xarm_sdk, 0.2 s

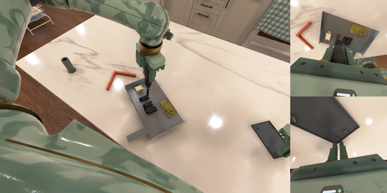R 464 -405 33, -42 -4 -90, 10 -99 0, 9. L 439 183 203, 0 2 -100, -52 -85 -1, 34. Base. Head 28 58. Camera 128 33 599, 47 25 -85, 47 -88 0
right.set_servo_cartesian([464.4, -405.3, 33.1, -179.7, 25.3, 6.0])
right.set_gripper_position(66)
left.set_servo_cartesian([438.8, 182.6, 202.6, -179.3, 0.7, -31.7])
left.set_gripper_position(265)
base.move(0.0, 0.0, 0.0)
head.move(28.1, 57.9)

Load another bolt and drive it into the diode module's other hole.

right.set_servo_cartesian([464.0, -405.6, 29.4, -179.9, 24.9, 5.7])
right.set_gripper_position(72)
left.set_servo_cartesian([438.5, 182.5, 203.8, -179.3, 0.7, -31.7])
left.set_gripper_position(190)
head.move(28.0, 57.9)
